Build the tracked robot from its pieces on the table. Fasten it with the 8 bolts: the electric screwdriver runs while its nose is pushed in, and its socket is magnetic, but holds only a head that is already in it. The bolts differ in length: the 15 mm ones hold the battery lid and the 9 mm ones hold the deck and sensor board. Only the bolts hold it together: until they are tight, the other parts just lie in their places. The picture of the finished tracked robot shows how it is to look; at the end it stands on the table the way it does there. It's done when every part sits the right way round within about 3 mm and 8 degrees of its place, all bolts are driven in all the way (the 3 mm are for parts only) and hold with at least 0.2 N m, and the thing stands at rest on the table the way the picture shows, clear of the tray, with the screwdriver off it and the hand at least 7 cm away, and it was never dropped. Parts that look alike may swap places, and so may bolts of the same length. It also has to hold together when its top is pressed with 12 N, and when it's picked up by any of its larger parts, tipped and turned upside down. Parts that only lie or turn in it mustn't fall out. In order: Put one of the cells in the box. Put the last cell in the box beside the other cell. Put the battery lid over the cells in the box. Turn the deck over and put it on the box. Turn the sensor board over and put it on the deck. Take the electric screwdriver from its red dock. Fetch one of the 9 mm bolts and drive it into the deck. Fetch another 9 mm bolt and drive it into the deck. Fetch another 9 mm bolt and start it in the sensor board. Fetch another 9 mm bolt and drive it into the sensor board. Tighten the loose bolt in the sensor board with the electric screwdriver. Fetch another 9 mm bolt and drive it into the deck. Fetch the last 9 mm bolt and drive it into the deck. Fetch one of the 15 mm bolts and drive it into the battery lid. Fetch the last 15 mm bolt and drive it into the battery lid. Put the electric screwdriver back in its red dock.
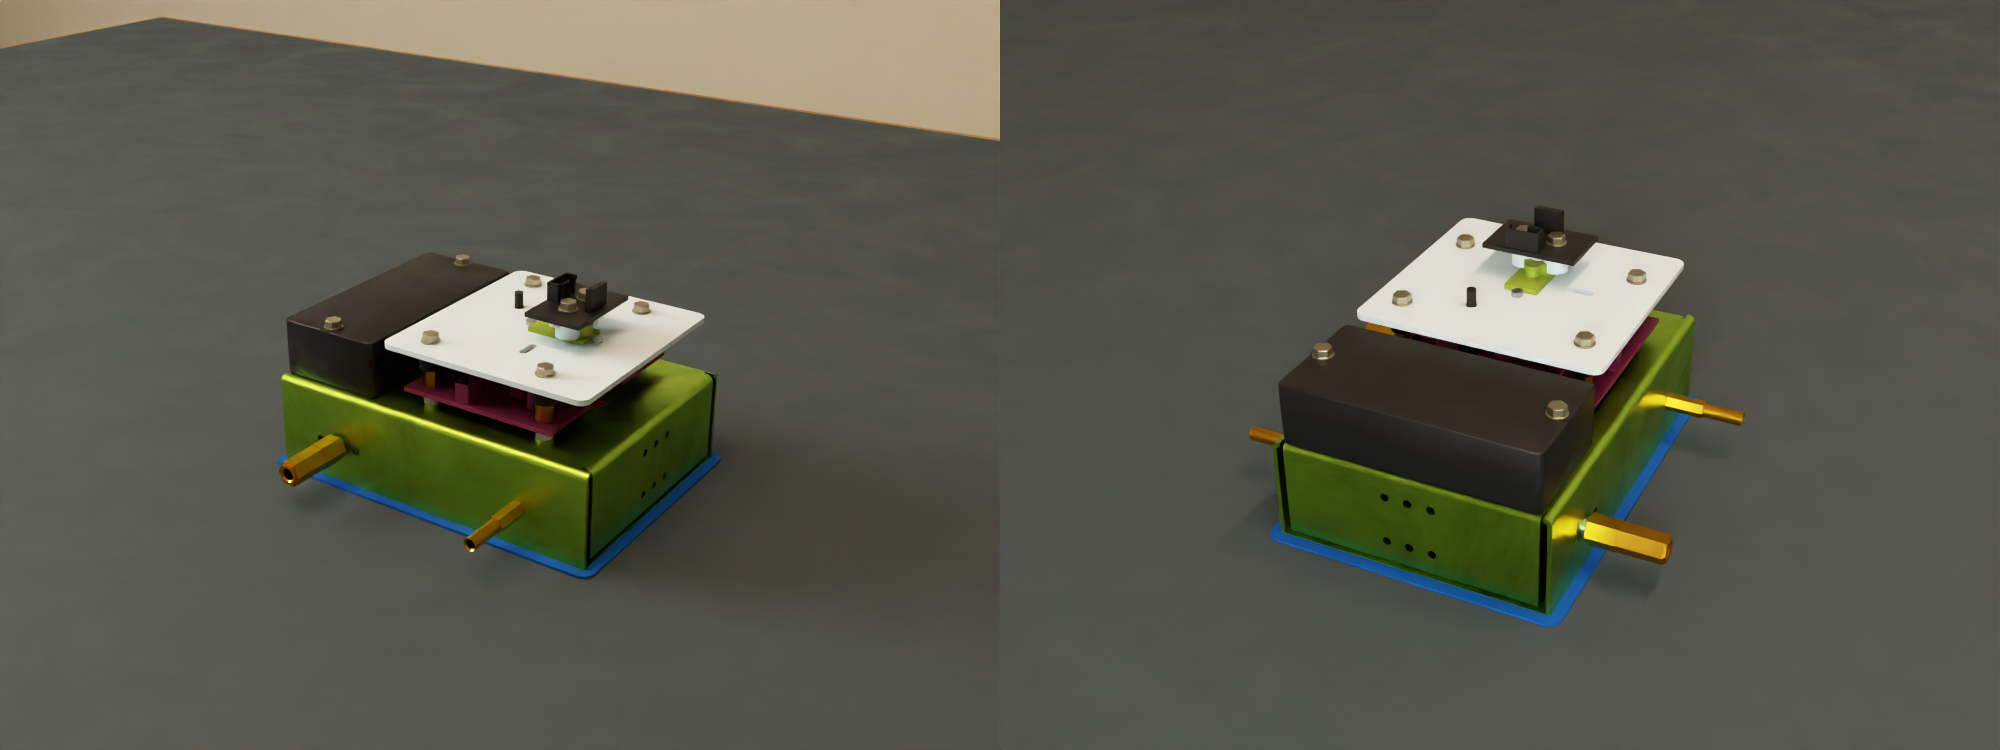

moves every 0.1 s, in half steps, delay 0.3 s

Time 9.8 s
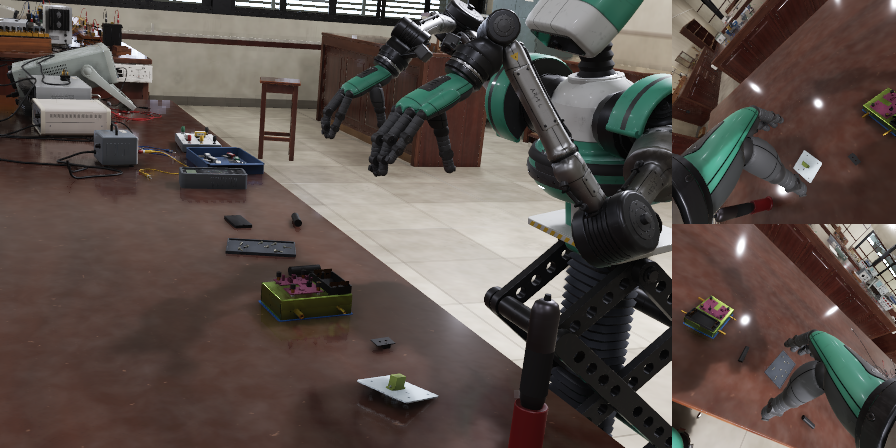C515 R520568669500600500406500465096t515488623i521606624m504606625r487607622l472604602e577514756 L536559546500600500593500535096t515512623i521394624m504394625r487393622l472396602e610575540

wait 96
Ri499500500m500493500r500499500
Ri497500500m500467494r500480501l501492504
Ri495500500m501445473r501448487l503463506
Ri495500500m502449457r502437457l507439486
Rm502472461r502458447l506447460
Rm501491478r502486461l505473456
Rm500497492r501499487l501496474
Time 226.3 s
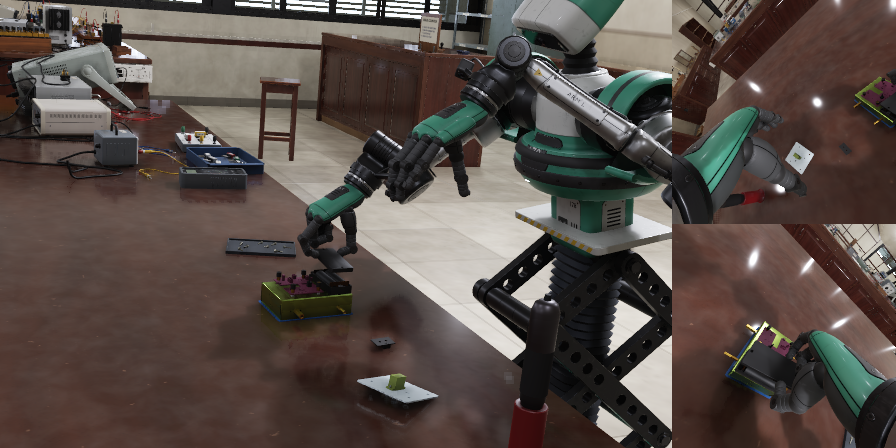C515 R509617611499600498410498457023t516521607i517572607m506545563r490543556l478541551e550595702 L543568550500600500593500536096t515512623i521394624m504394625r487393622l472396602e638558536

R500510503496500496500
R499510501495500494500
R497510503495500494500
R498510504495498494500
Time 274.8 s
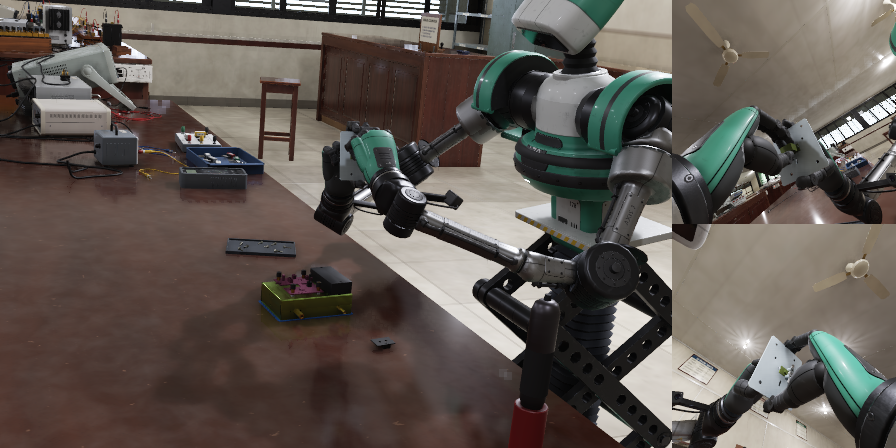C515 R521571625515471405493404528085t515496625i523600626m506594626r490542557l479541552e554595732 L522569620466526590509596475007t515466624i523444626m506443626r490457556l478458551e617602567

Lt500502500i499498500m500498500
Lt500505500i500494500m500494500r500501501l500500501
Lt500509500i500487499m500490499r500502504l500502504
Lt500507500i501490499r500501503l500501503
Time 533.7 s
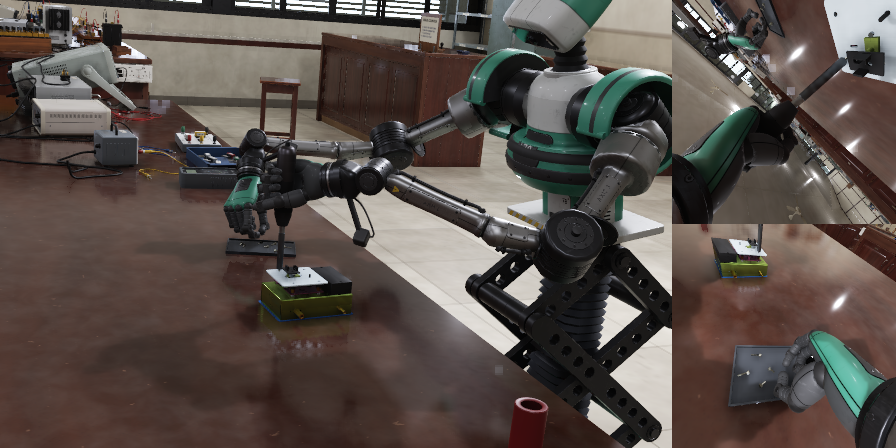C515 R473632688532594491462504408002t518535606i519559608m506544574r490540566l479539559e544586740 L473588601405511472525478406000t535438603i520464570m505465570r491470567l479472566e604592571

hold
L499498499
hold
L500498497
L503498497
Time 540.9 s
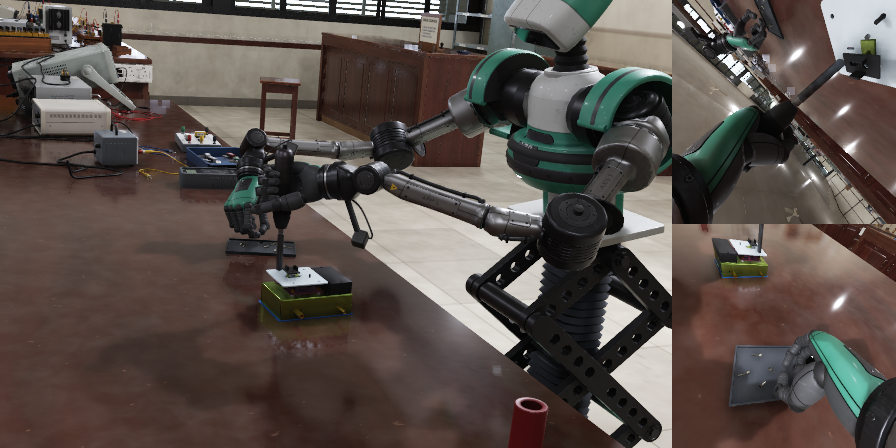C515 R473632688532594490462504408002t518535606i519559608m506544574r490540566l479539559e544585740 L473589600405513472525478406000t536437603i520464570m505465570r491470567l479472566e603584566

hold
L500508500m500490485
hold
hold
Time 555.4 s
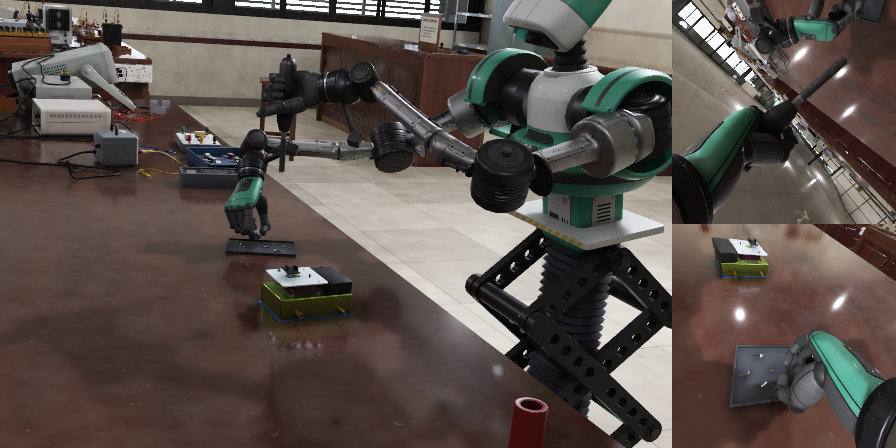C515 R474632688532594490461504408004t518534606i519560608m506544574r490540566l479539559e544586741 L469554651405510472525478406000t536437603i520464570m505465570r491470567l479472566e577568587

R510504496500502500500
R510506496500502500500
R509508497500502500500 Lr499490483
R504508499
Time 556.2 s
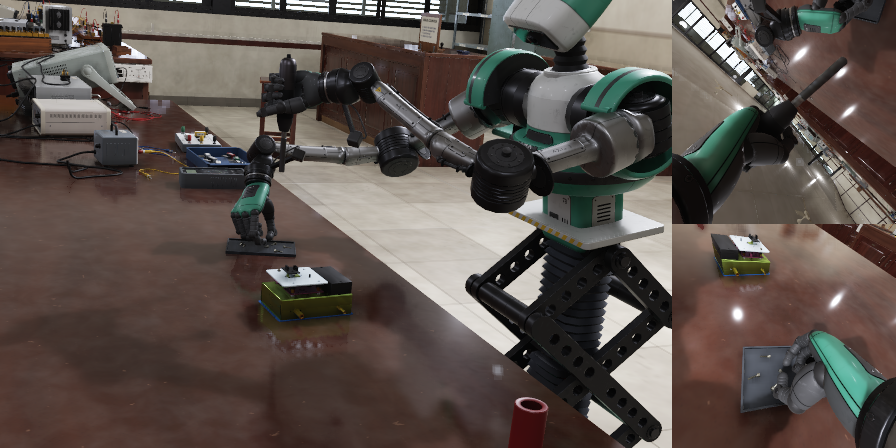C515 R477635687532594490459504409004t518533606i519560608m506544574r490540566l479539559e548589743 L469554651405510472525478406000t535437603i519464570m505465570r491470567l479472566e577568587

R501510499
R501510499
R501498501i499501501
hold
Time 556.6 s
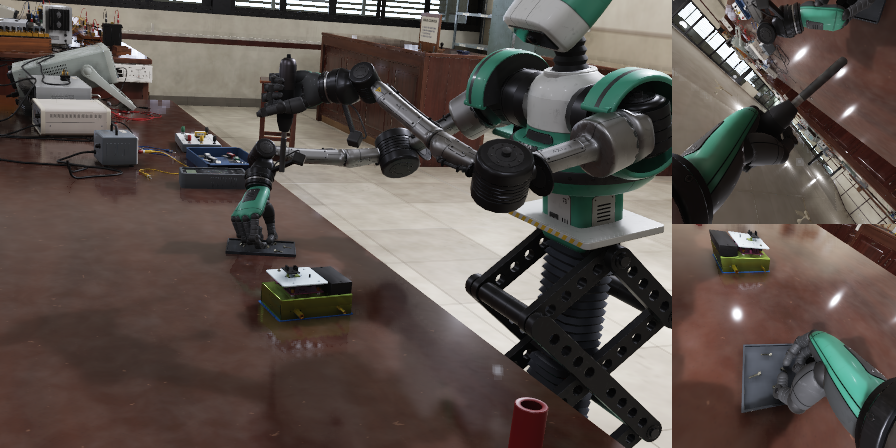C515 R478637687532594489458504409004t518533606i519560608m506544574r490540566l479539559e548589743 L469554651405510472525478406000t535437603i520464570m505465570r491470567l479472566e577568587

hold
hold
hold
hold
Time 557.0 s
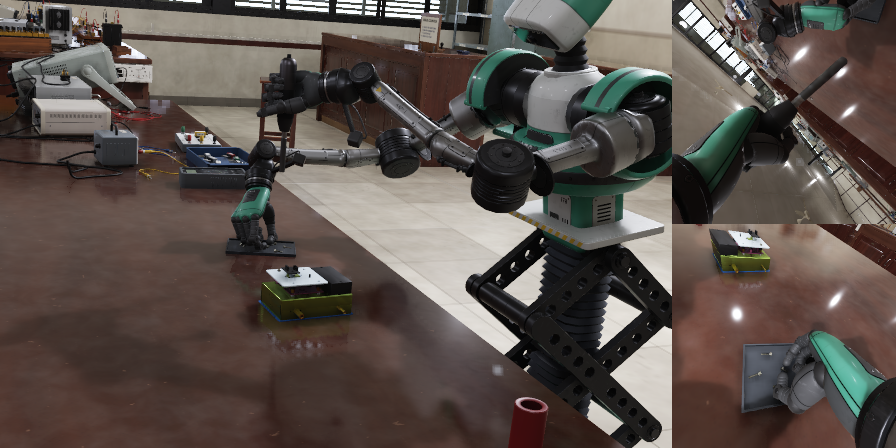C515 R478637687532594489458504409004t518533606i518560608m506544574r490540566l479539559e548589743 L469554651405510472525478406000t535437603i520464570m505465570r491470567l479472566e577568587

Li501492486
R501500499500504500500
R499500496500514500500
R497500494500526500500
R496500496500530500500
R499500499500530500500
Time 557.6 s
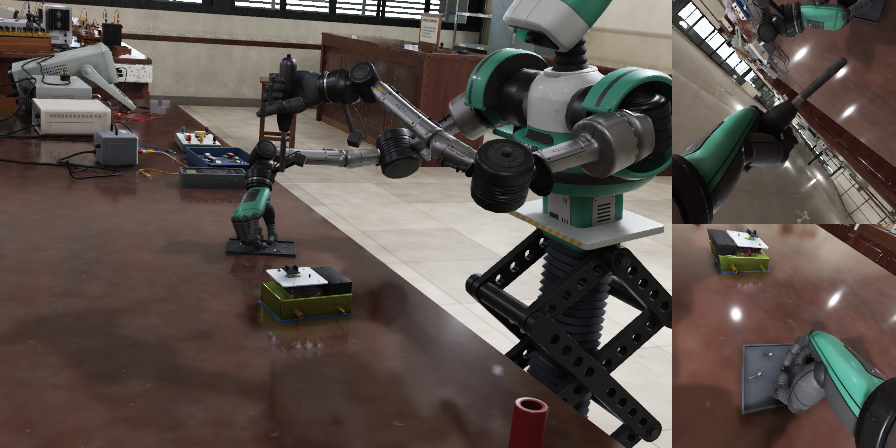C515 R478637686532594489456504410004t518533606i518560608m506544574r490540566l479539559e548590743 L469554651405510472525478406000t535437603i520464570m505465570r491470567l479472566e577568587

R499500499500528500500 Ll499488481
R500500500500526500500 Li502493486
R499500501500526500500
R500500500500524500500i500501501
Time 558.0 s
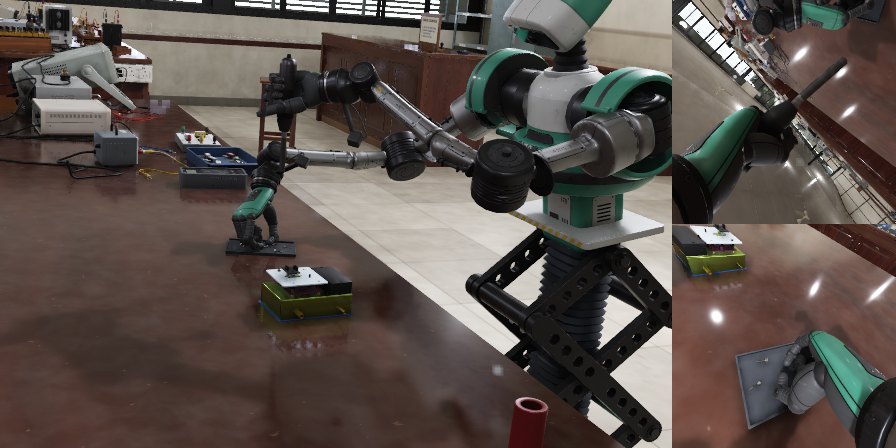C515 R477637685529594482438504422004t518533606i518560608m506544574r490540566l479539559e552592747 L469554651405510472525478406000t535437603i520464570m505465570r491470567l479472566e577568587

R499500499500520500500
R499500499500518500500
R500500500500516500500i499501501
R500500500500512500500
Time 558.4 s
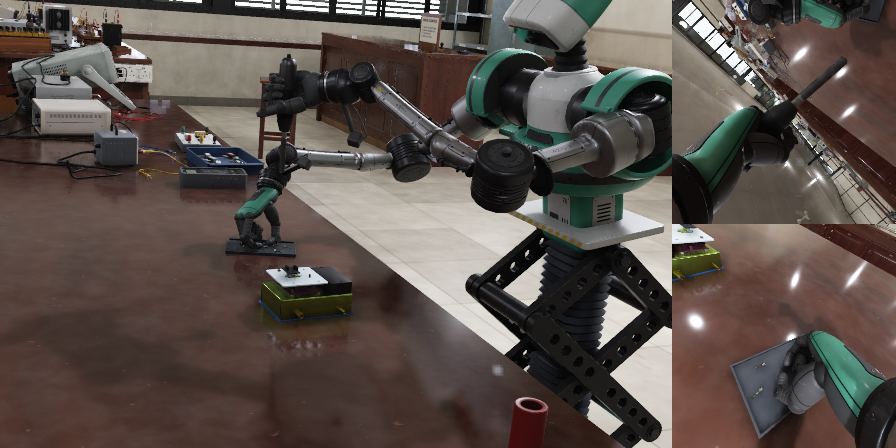C515 R476637685525594477424504435004t518533606i518560608m506544574r490540566l479539559e556593751 L469554651405510472525478406000t536437603i520464570m505465570r491470567l479472566e577568587

Li501492486
R500500500500502500500
Ll498488482
hold
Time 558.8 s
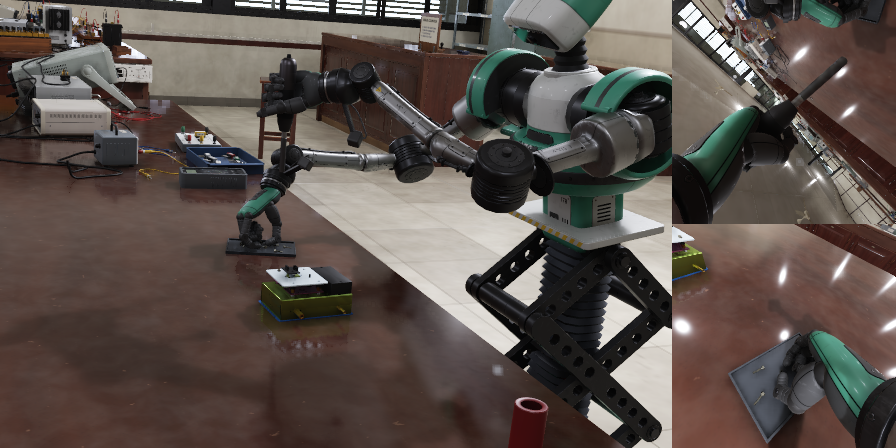C515 R476637685522594475419504442004t518533606i518561608m506544574r490540566l479539559e557594752 L469554651405510472525478406000t536437603i520464570m505465570r491470567l479472566e577568587

hold
Ri500501500
Re506516486
R501496501 Li501492486
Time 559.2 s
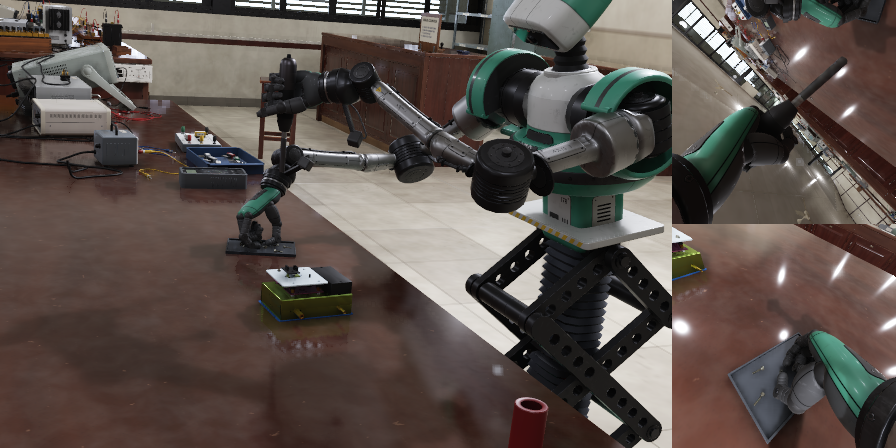C515 R476637685522594475418504443004t518533606i518561608m506544574r490540566l479539559e558594753 L469554651405510472525478406000t536437603i520464570m505465570r491470567l479472566e577568587

R504488504
R501480510t500501500i500499499
R495478515t500503499i500496498m500500497r500500498l500500498
R491482517r500500497
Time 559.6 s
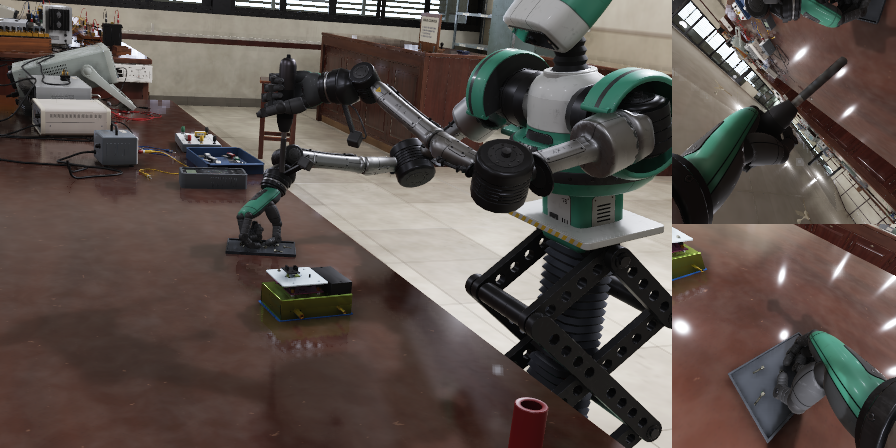C515 R476637685522594475418504442004t518533606i518561608m506544574r490540566l479539559e558596751 L469554651405511472525478406000t536437603i520464570m505465570r491470567l479472566e577568587

R488486517m500500497r500500497l501500497
R491490511i500499500m500500497r500500497
R497494506t500501500i500499500m500500497r500500497l501501498 Li500492486
Rt500498501i500502501m500499503r500500502l500500502
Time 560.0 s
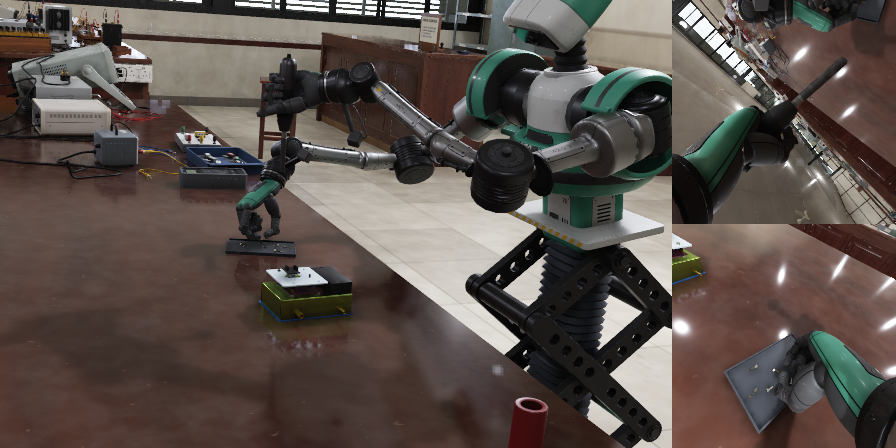C515 R475633688522594475418504442000t518536605i519558606m506544572r490540564l478539558e558594752 L469554651405510472525478406000t536437603i520464570m505465570r491470567l479472566e577568587

Rr500500502l500499503
Rm500500505
R500498500r500500502l500500502
hold
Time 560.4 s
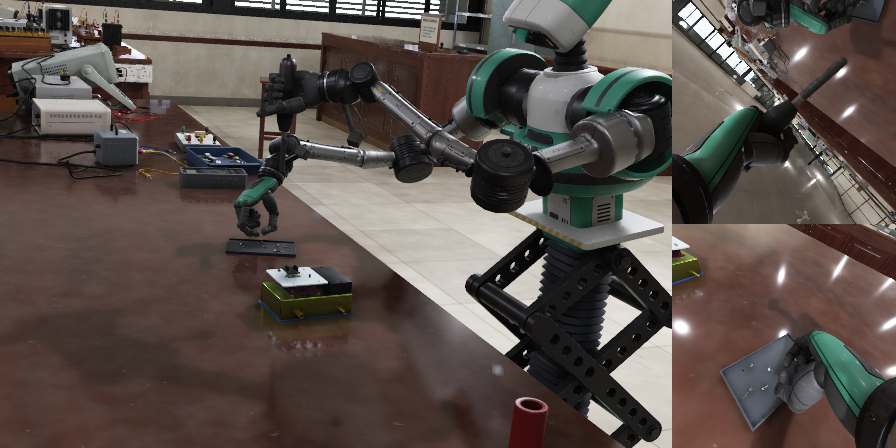C515 R474632689522594475418504442001t518535606i519559607m506543572r490540564l479539558e557594753 L469554651405510472525478406000t535437603i519464570m505465570r491470567l479472566e577568587

hold
Li501493486
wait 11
Li501493486
hold
hold
hold
hold
Lr498490483
hold
hold
hold
Lr499490483
hold
Li502493486
hold
hold
Lm500490484
R501488501
R501472501
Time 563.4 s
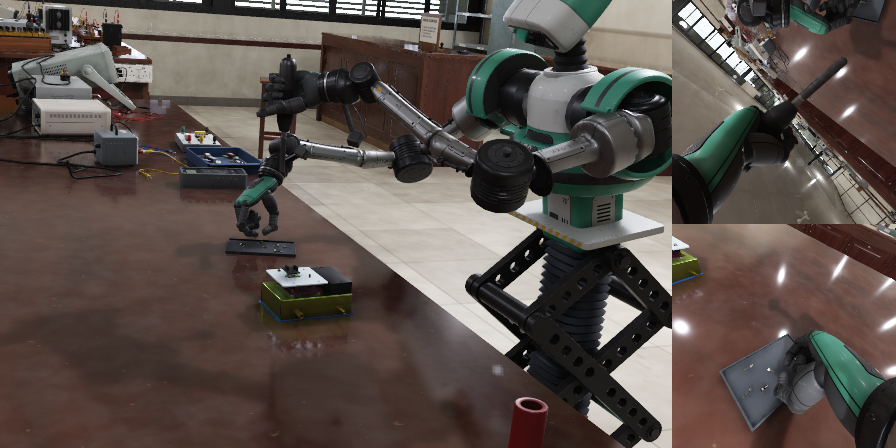C515 R474632689522594475418504442002t518535606i519560607m506543574r490540566l479539560e557594752 L469554651405510472525478406000t536437603i520464570m505465570r491470567l479472566e577568587

R500458500 Li501492486
R500450497500498500500
R501456499500488500500 Lm500490485
R503474500500474500500
R504492499500466500500
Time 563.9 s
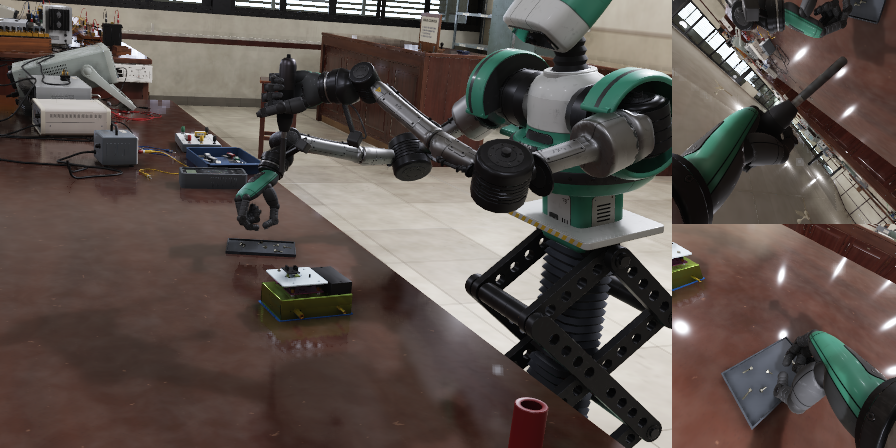C515 R474626689522594475418504442002t518534606i519560607m506543574r490540566l479539560e556592753 L469554651405510472525478406000t536437603i520464570m506466570r491470567l479472566e577568587

R504500499500462500500
R504504499500462500500
R506504500500464500500
R506504500500464500500 Li501492486
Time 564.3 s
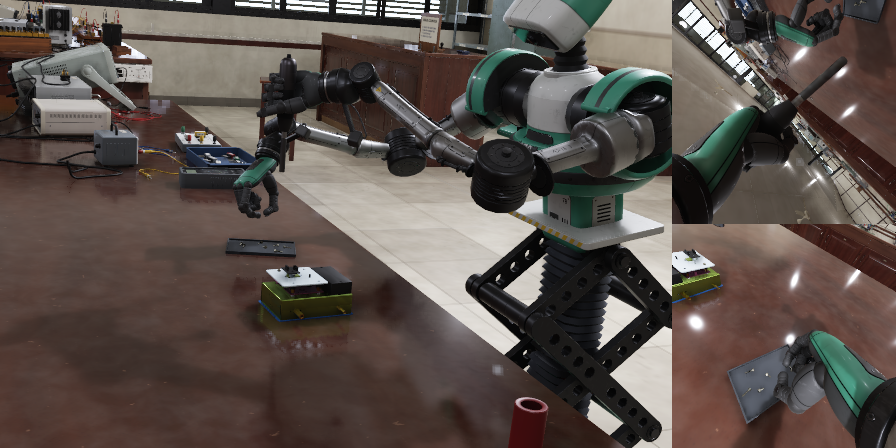C515 R474621689526594479428504430002t518534606i519560607m506543574r490540566l479539560e553590752 L469554651405510472525478406000t536437603i520464570m506465570r491470567l479472566e577568587

R507504499500464500500
R506504497500464500500
R506504497500462500500
R504504499500462500500
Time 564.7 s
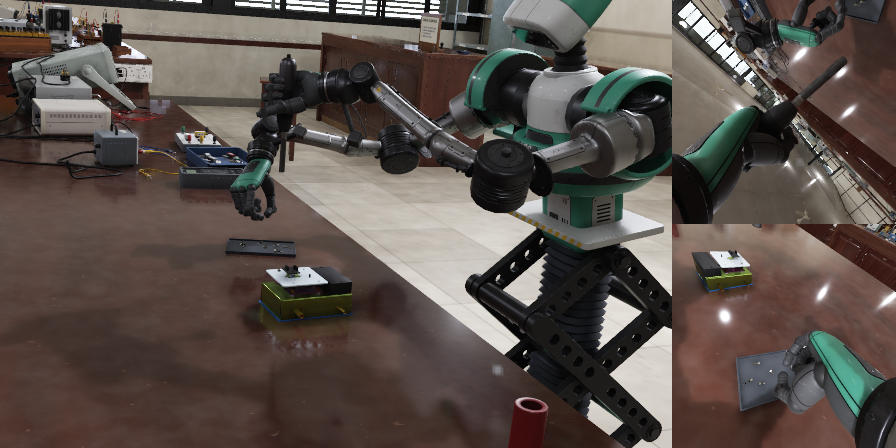C515 R475623689531594488453504412002t518534606i519560607m506543574r490540566l479539560e547587745 L469554651405510472525478406000t536437603i520464570m506465570r491470567l479472566e577568587

R506504500500464500500
R506502500500464500500 Li500492486
R507504499503464500500
R506510500503466500500
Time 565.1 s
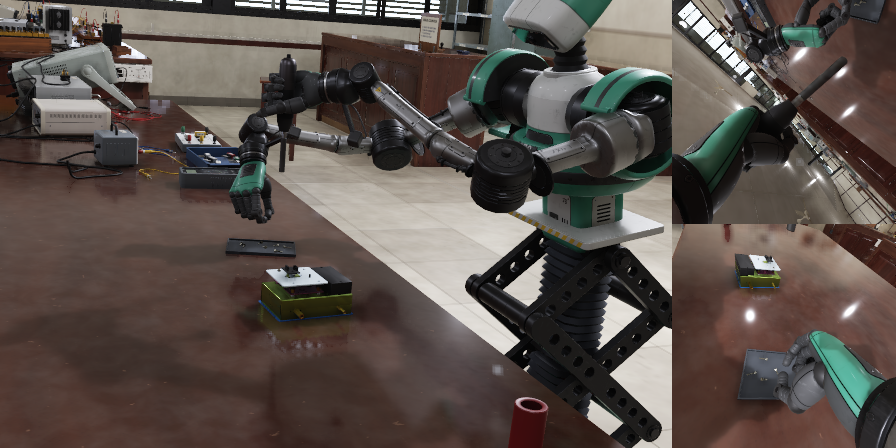C515 R476624689533594496479503402002t518534606i519560607m506543574r490540566l479539560e541583738 L469554651405510472525478406000t536437603i520464570m506465570r491470567l479472566e577568587

R506520500500468500500
R504528499500478500500 Lm499490485
R503532497500490500500
R501524499
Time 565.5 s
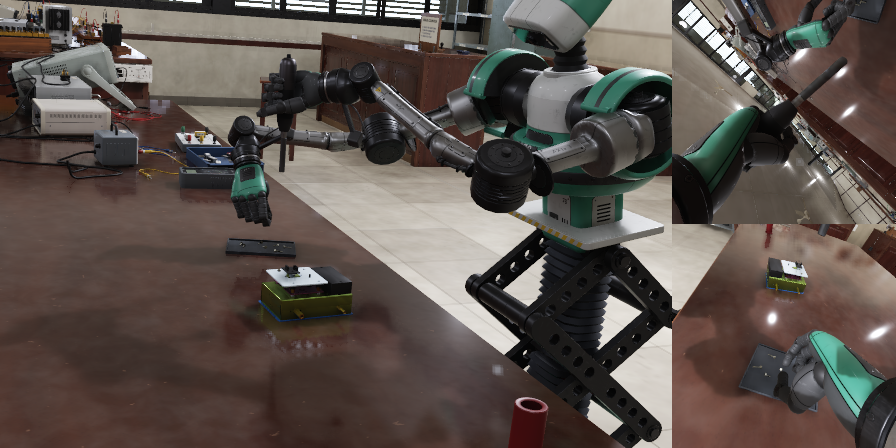C515 R477625690533594504501504400002t518534606i519560607m506543574r490540566l479539560e538579732 L469554651405510472525478406000t535437603i519464570m506465570r491470567l479472566e577568587

Li501493486
hold
hold
hold
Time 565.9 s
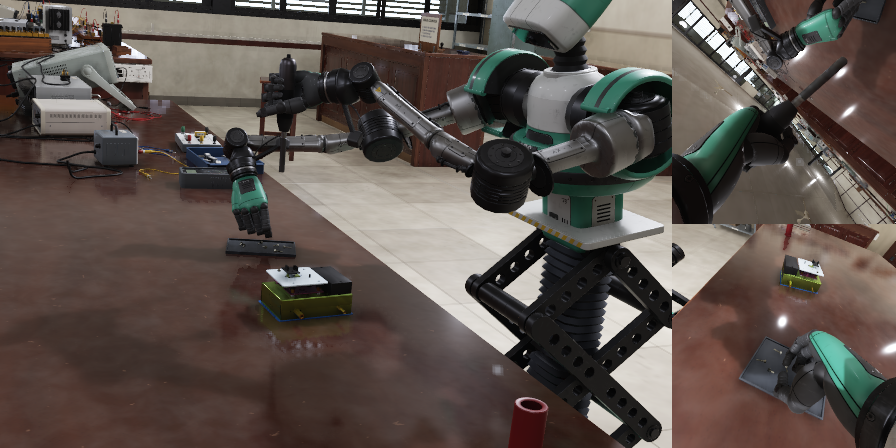C515 R478632690533594507512504401002t518534606i519560607m506543574r490540566l479539560e536577726 L469554651405511472525478406000t535437603i519464570m505465570r491470567l479472566e577568587

hold
hold
hold
Lm500490486
hold
hold
Li501493486r499490483
hold
hold
hold
hold
hold
hold
hold
Li502493486
hold
hold
hold
hold
hold
Li501492486
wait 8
Li501492486
hold
Lm500490485
hold
hold
hold
R501500501
R506502500 Li500492486
R510502502
R511502503
R511504503
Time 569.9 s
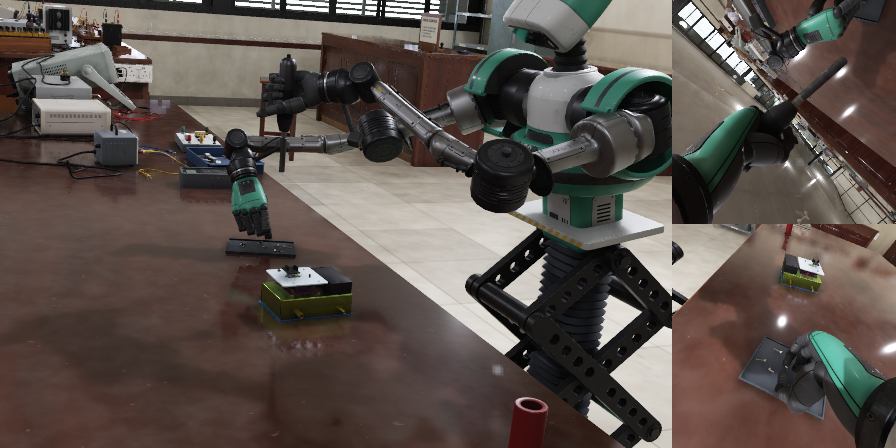C515 R478632690533594507512504401002t518534606i519560607m506543574r490540566l479539560e536578727 L469554651405510472525478406000t536437603i520464570m506465570r491470567l479472566e577568587

R510506502
R507504502
R507506502
R507508502 Li501493485
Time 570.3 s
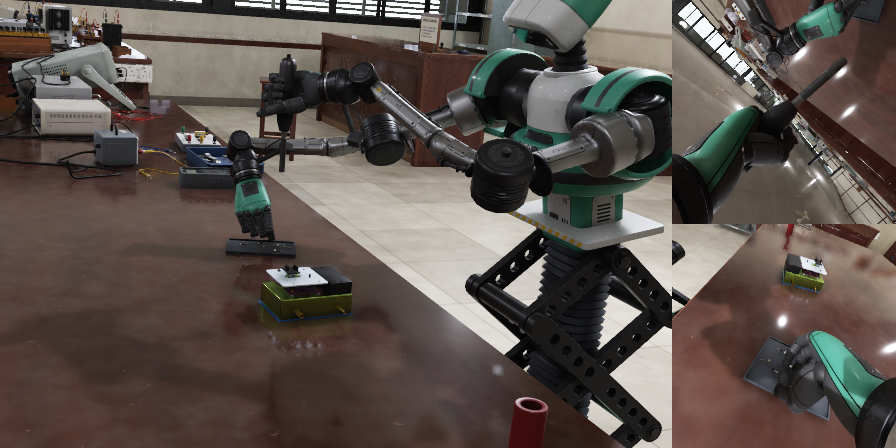C515 R480633690533594507512504401002t518534606i519560607m506543574r490540566l479539560e538581730 L469554651405510472525478406000t535437603i519464570m506465570r491470567l479472566e577568587

R506508500
R504508499
R504510499
R503512500
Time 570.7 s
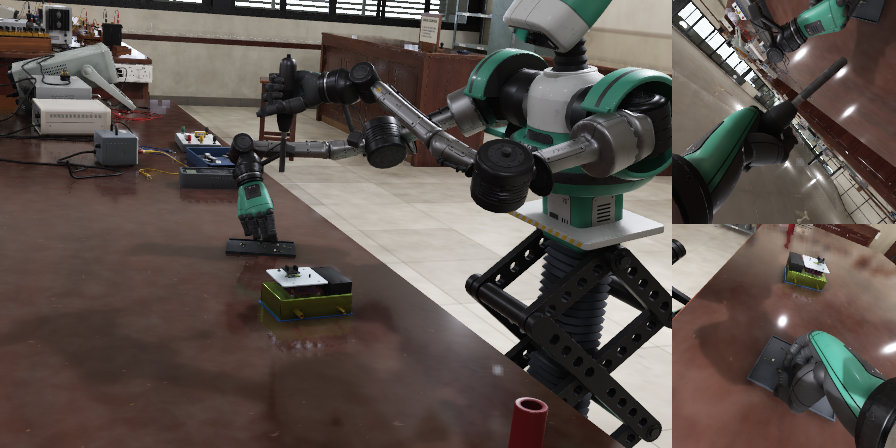C515 R481634691533594507512504401002t518534606i519560607m506543574r490540566l479539560e539582731 L469554651405510472525478406000t535437603i519464570m506465570r491470567l479472566e577568587

R501512499
R501510499
R500510500
R501498501
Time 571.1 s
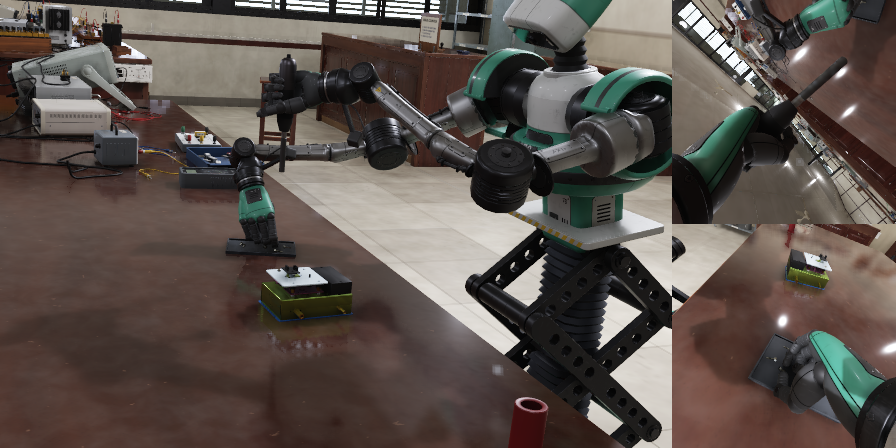C515 R482637690533594507512504401002t518534606i519560607m506543574r490540566l479539560e539582730 L469554651405510472525478406000t535437603i520464570m506465570r491470567l479472566e577568587

Rt499500501i499500502
Ri499500502
hold
Li501492486
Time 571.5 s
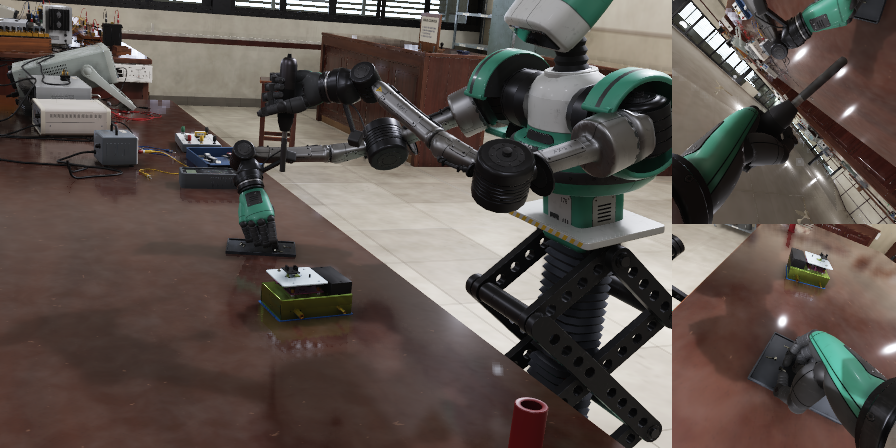C515 R482637690533594507512504401002t518534606i519559607m506543574r490540566l479539560e539583730 L469554651405510472525478406000t535437603i520464570m506465570r491470567l479472566e577568587

hold
Rt500501500i500499500
Ri500498499
Rt501503498i501496498m500500497r500501498l500500498
R500500497r500500497l500500497
R500500494m500500497
